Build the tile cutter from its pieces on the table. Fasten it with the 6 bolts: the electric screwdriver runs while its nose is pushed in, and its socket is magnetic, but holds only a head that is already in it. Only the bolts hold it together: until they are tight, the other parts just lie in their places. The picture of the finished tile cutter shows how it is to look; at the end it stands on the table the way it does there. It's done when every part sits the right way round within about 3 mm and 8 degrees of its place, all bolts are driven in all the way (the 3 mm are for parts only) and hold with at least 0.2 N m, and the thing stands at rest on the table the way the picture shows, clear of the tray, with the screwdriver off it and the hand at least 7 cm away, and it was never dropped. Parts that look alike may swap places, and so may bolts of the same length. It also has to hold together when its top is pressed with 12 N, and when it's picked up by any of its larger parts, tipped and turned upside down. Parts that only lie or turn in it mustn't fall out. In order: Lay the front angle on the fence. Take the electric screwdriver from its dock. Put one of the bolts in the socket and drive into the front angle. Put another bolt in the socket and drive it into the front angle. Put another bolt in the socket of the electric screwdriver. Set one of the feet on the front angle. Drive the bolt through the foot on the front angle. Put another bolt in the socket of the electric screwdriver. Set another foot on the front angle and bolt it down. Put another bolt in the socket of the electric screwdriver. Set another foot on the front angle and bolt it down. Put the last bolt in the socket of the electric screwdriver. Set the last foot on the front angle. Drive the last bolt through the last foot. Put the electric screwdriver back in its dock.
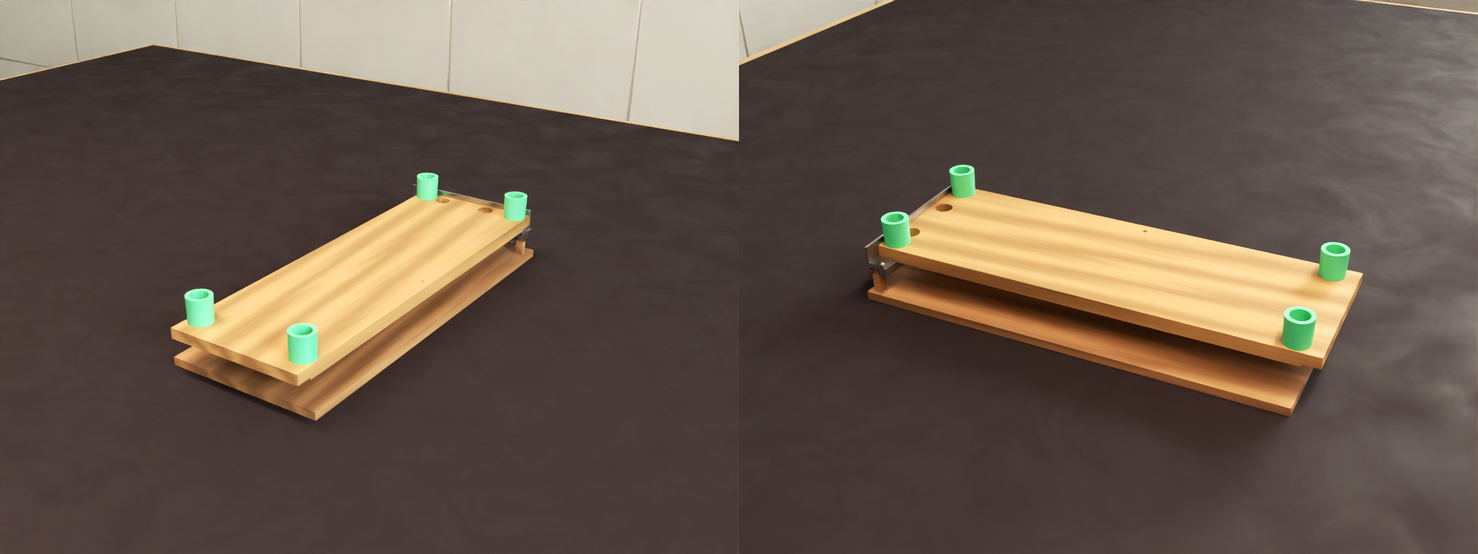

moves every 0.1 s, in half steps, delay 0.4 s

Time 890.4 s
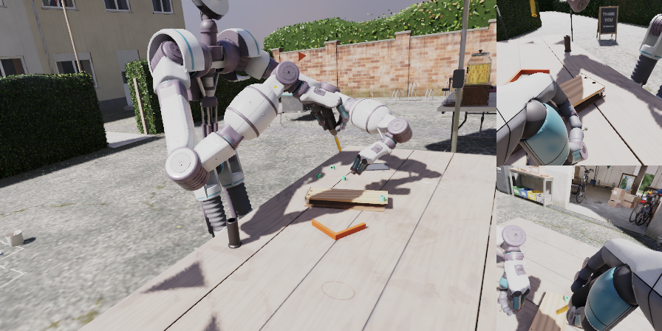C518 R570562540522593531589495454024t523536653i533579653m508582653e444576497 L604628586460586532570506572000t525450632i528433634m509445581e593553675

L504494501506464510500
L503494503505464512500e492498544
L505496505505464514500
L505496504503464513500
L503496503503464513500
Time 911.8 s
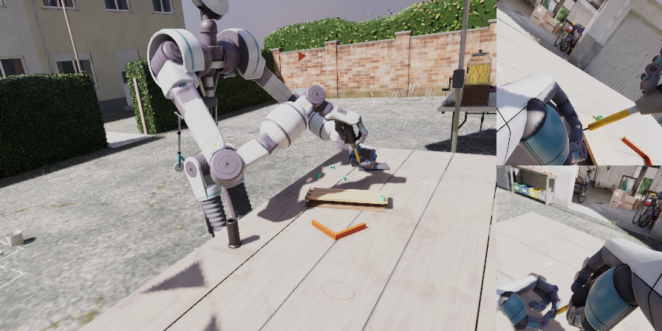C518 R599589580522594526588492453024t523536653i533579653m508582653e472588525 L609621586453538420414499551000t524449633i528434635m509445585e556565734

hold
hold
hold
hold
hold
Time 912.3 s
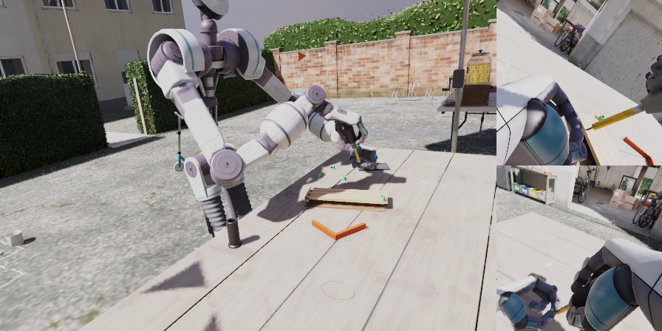C518 R599589580522594526588492453024t523536653i533579653m508582653e472588525 L610622587453538420414499551000t524449633i528434635m509445586e555566733

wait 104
R501498498 L504498509
R502498494498498501500 L514496525
R505498489 L521492539504504495500
R506498487498498501500 L518486542508512488500
R506498487497498503500 L512484539511520482500m500500501
R506498487497498503500 L504484530512524478500t500502500i500498500m500500503
R506498487498496501500 L501484527515524477500t500504500i500496500m500501505e534448513
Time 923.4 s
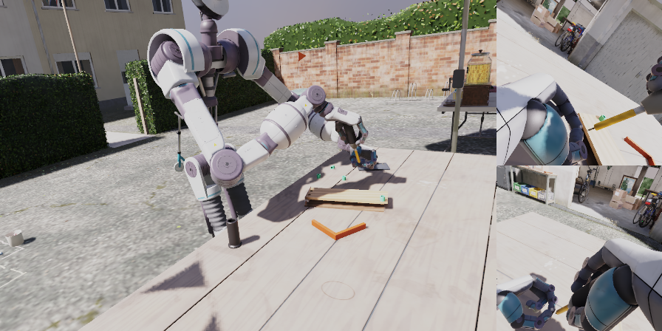C518 R599589579522594526588492454024t523536653i533579653m508582653e472588525 L611622589453538420414499551000t524449633i528434635m509445586e555565734

R506500485498496501500 L497484526515524477500t500507500i499493500
R507498481497496503500 L497482526515524477500t500503500i499497500m499500504
R508498477496496505500 L497484526515524477500t500505500i499496500
R509496475495496505500 L499482527515526477500t500503500
R511498476495494503500 L501482527515526477500t500505500i499496500
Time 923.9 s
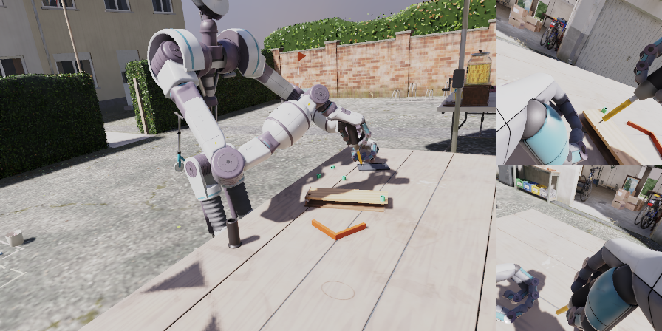C518 R601589576519595524590493456024t523536653i533579653m508582653e473586522 L613619599448553433424507565000t524451633i528433635m509446589e560555738

R511498476495494503500 L499484527515524477500t500502500
R509496475496494505500 L497482526515524477500t500503500i500496500
R509494475496496505500 L495484526517524476500
R512498472495494505500t501525491 L497486526517522476500t500504500i500497500
R514498471495494505500 L495488528517520476500e516450511
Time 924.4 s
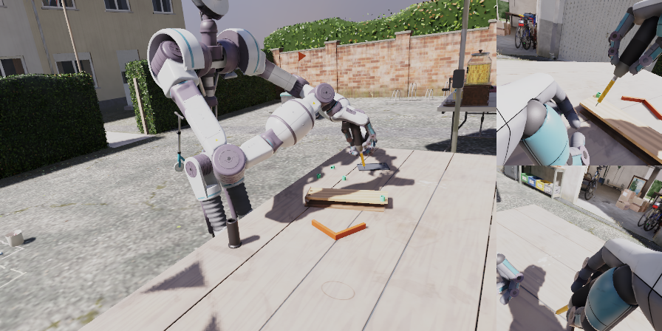C518 R603589570515597522592495460024t523536653i533579653m508582653e475583519 L613615607449572453443512581001t524457633i527427635m508446593e567543741

R512496472495494505500 L492488529518520474500t500503500i499497500
R512498472495494505500t501525492e510478480 L490490530519516474500t500502500
R512496472495494503500 L487490532519512474500t500503500i499497500
R512498472495494505500 L485496533522510473500
R509500474495494505500 L482502535522506471500i500498500
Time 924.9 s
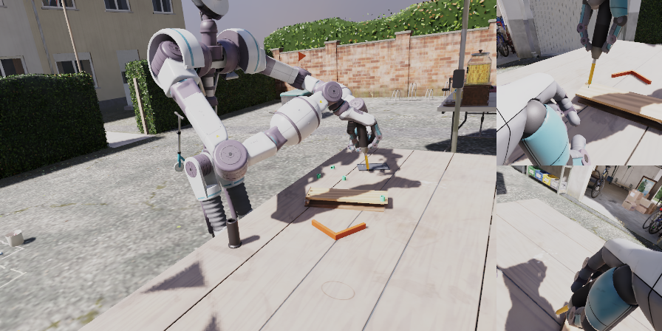C518 R606589563509598518594498465024t523536653i533579653m508582653e478578515 L612612615461588475463510592007t524462633i527422635m508446593e571531744

R512498472495494505500 L480502534522500471500t500502500i500498500
R512500472495494505500 L478504534522496471500
R512500472495494505500 L477508531521492470500
R511500474495494505500 L479510532520490472500
R512498472495494505500 L478514529520486472500
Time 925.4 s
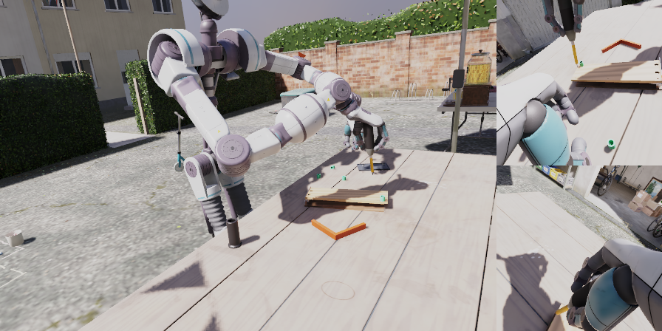C518 R609590555504599514596500471024t523536653i533579653m508582653e481573511 L610612625483599496475499597012t524465633i526418635m508446593e572517748

R512496472495494503500 L478518527518482472500
R511498474495496503500 L479520523518480474500
R511500476495496503500 L482520522518480474500
R510498478495496503500 L482520522516478473500
R510496480495494505500 L482522522516476473500
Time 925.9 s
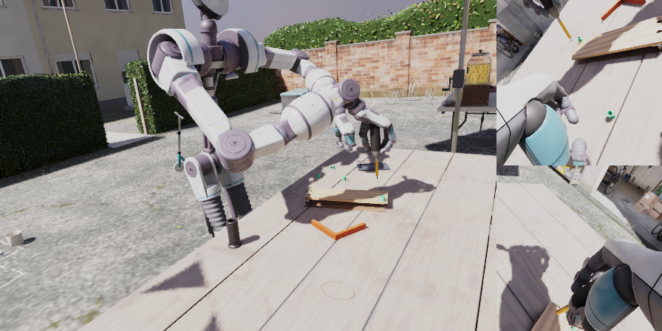C518 R612591548498600509597504476024t523536653i533579653m508582653e484568508 L605614634508598515465489593014t524466633i526417635m508446593e570509752

R510498480495494505500 L481524524516476473500
R512498478495496503500 L481524524516478473500
R510498480497496503500 L479526523517478476500
R507498483497496503500 L481526524517476476500
R506498485 L479526525518476474500
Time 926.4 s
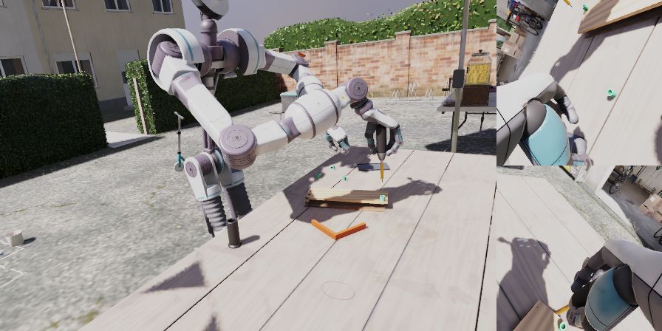C518 R615591541495600505598506481024t523536653i533579653m508582653e486565506 L601619641526591532444487582014t524466633i526417635m508446593e568518751

R505498489498498501500 L477526525518476474500
R505496491498498501500 L481532526517478476500e474582472
R505498491498498501500e506488493 L484542527516480479500
R505500491498498501500 L492546523512486485500
R505494491498498501500 L500542516
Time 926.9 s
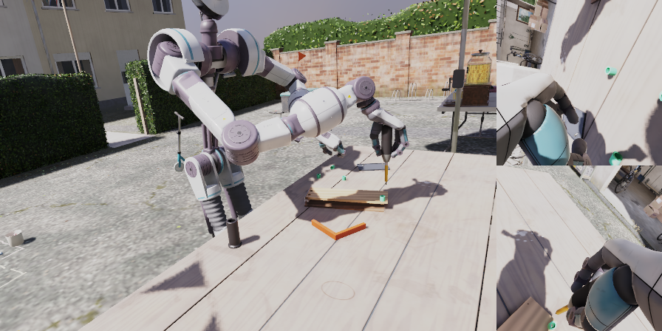C518 R617591536491600501598509484024t523536653i533579653m508582653e489562505 L596625648537579549426493567014t524466633i526417635m508446593e563538748

R502500494 L503534513505498497500
hold
hold
hold
L499500502
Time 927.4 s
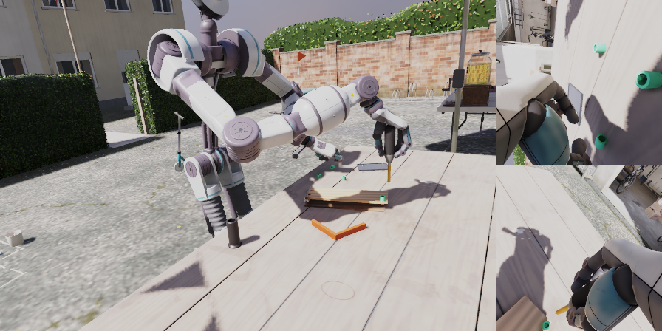C518 R618591533490599499598510486024t523536653i533579653m508582653e490559504 L594634654541567562416500555014t524466633i526417635m508446593e557553743

hold
hold
hold
hold
hold
hold
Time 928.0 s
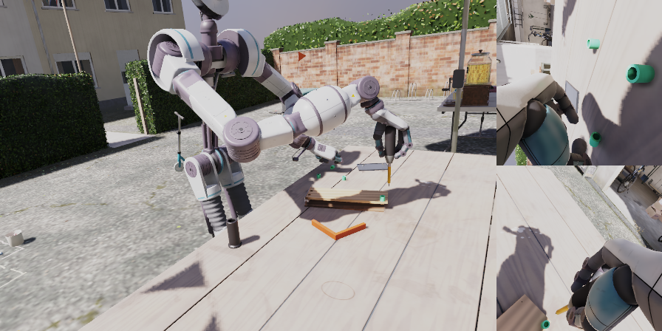C518 R618591533490599499598510486024t523536653i533579653m508582653e490559504 L594636655541566563416500555014t524466633i526417635m508446593e556554743

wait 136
L499502502
L502514507
L506528514
L510534517
L510532517
L508524517
L506518514
L506508508
L501502502
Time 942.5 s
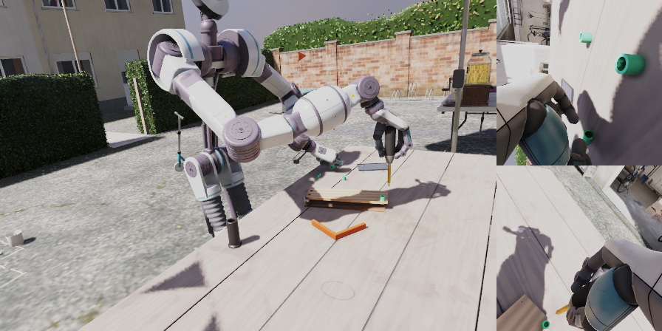C518 R618591533490599499598510486024t523536653i533579653m508582653e490559504 L596641657541566563416500555014t524466633i526417635m508446593e555555743

hold
Lt500499500i500502500
Lt500496500i500505500
Lt500498500i500502500
Lt500497499i500503499m501500496
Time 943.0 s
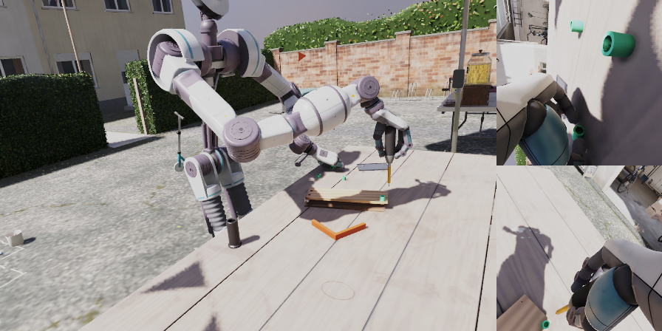C518 R618591533490599499598510486024t523536653i533579653m508582653e490559504 L597645660541566563416500555014t524466633i526417635m508446593e555554744

Lt500497499
Lm500500496
Li500501500m500500496
Lt500499500i500502500m500500496
Lt500499500m500500496
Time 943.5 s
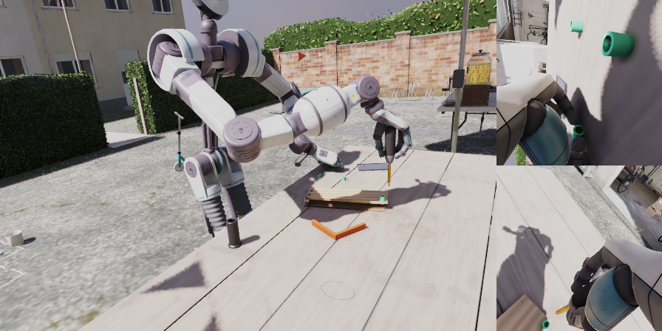C518 R618591533490599499598510486024t523536653i533579653m508582653e490559504 L597645660541566563416500555009t524463632i526421634m509446590e555554744

Lt500498500i500502500m500500496
hold
Lt500498500i500502500m500499498
Lt500498500m500499498
hold
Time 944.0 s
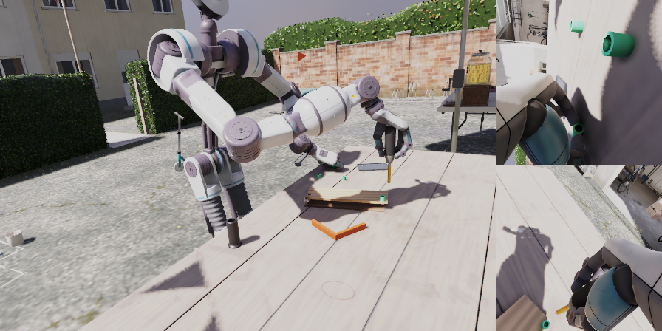C518 R618591533490599499598510486024t523536653i533579653m508582653e490559504 L597645660541566563416500555006t524461632i526423634m509446584e555554744

Lt500498500i500502500
Li500502499
Lt500497499i500503499
hold
hold
hold
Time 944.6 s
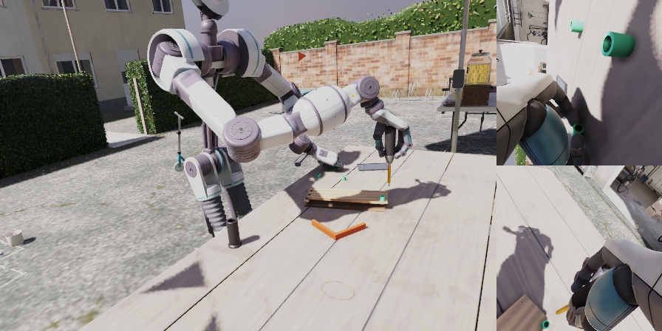C518 R618591533490599499598510486024t523536653i533579653m508582653e490559504 L597645660541566563416500555004t524459633i527424635m509445581e555554744

hold
hold
hold
hold
hold
hold
Lt501497499
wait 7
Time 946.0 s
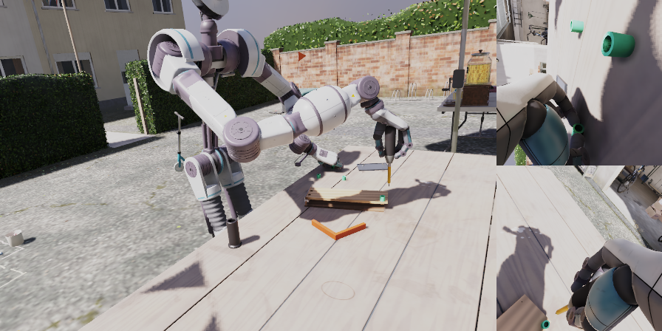C518 R618591533490599499598510486024t523536653i533579653m508582653e490559504 L597645660541566563416500555003t524458632i527425635m509445581e555554744

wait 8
Rm499487495
hold
hold
Ri499489496
hold
hold
hold
hold
hold
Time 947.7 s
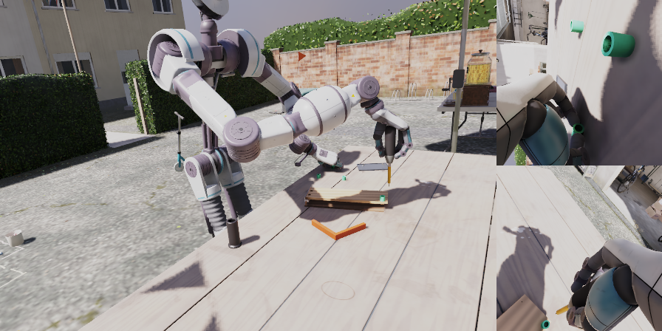C518 R618591533490599499598510486024t523536653i534579653m507582653e490559504 L597645660541566563416500555003t524458632i527425635m509445581e555554744

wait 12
L501488498
L502470492498500501500
L506452477492500506500e520472503
L510444457485502510500
L517440438479506515500
L520444427474506520500
L526448420471506521500
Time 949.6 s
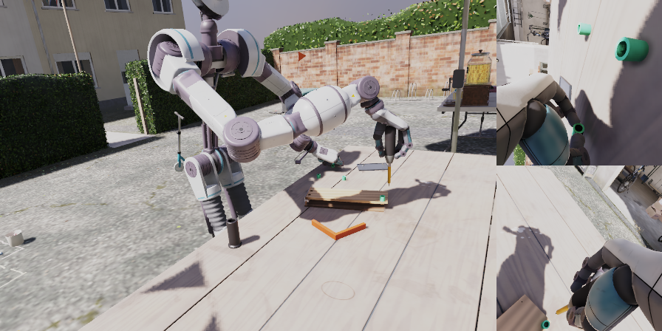C518 R619591533490599499598510486024t523536653i534579653m507582653e490559504 L598641659540567562416500555003t524458632i527425635m509445581e556553744

L526456420469508523500
L524468419469508523500
Rm501487495 L526478420471506523500
L525488418471506523500e520502481
L524496419469508523500
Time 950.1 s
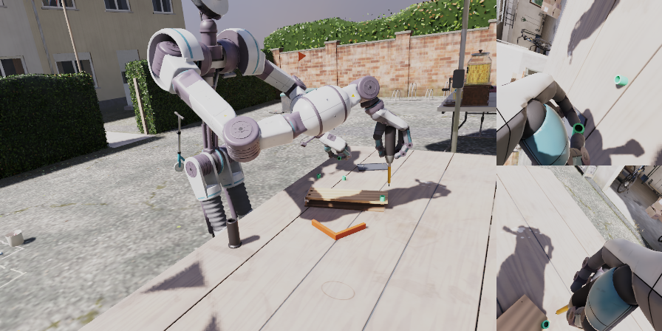C518 R619591533490599499598510486024t523536653i534579653m507582653e490559504 L602627640531584544419499559003t524458632i527425635m509445581e562546744

L524500419468508525500
L524502421470508525500
L524498419470508525500
L524498419470506525500
L524498419472506526500
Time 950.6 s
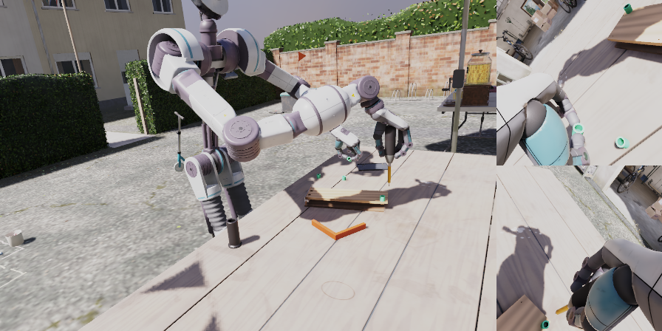C518 R619591533490599499598510486024t523536653i534578653m509582653e490558505 L608624617513597519424498565003t524458632i527425635m509445581e567546739

L526498420472506526500
L526500420472506526500
L524504419472506526500
L526508418472508526500
L527512416474508526500
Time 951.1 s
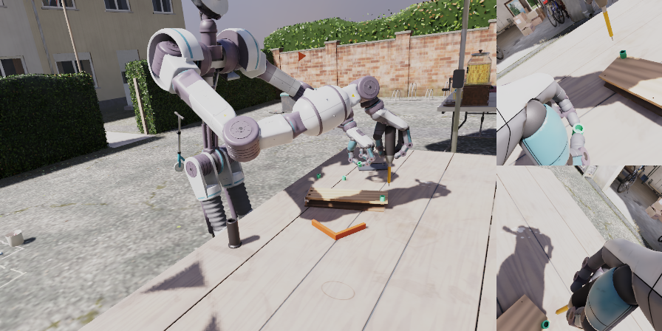C518 R618591533490599499598510486024t523536653i534578653m509582653e490559505 L613623594490599494429497570003t524458632i527425635m509445581e571552729

L527514416474506526500
L526516418474506526500
L524520428477504525500
L519524437482504522500
L510530457488504515500
